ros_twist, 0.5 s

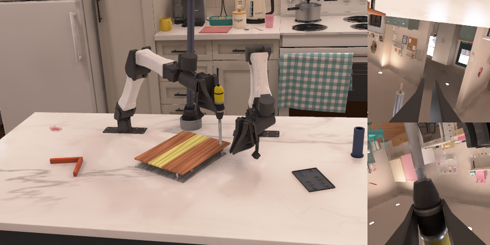R 473 196 1033, 64 75 -17, -76 65 0, 32. L 476 245 873, 73 -66 -17, 67 74 1, 12. Camera 2036 417 1634, -90 -20 -38, -19 98 -6

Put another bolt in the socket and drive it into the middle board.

right_twist: {linear: {x: -0.052, y: -0.030, z: -0.029}, angular: {x: -0.07, y: 0.14, z: 0.10}}
right_gripper: {position: 0.027}
left_twist: {linear: {x: 0.079, y: 0.124, z: -0.076}, angular: {x: 0.42, y: 0.41, z: 0.19}}
left_gripper: {position: 0.012}
